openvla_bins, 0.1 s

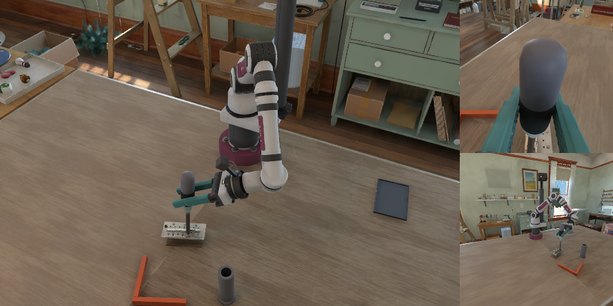R -124 110 1023, -92 22 33, 12 -64 76, 34. Camera 1718, -1 -75 -67

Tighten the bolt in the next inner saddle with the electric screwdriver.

131 129 128 129 125 132 1
